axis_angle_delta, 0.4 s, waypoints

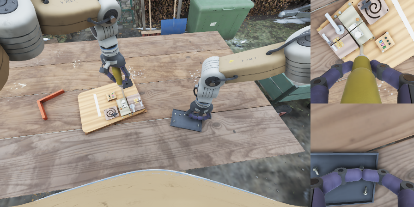R 381 -209 2, -2 -10 -99, -22 -97 11, 0, tips 0 -8 129, 0 6 129. L 499 162 152, -2 3 -100, 18 98 2, 22, tips 0 19 145, 0 -20 146. Base. Head 0 57. Camera 94 -1 592, 54 0 -84, 0 -100 0

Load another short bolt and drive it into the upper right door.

right position: 0.2 0.7 0.0; rotation: 0.99 -0.08 -0.14 1.9; thumb: 0.0 0.2 -0.1; index: 0.0 -0.3 -0.1
left position: 0.0 0.0 0.1; rotation: 0.99 -0.11 -0.01 0.1; gripper: 0.7; thumb: 0.0 -2.9 -1.5; index: 0.0 4.3 -2.6
base: 0.0 0.0 0.0
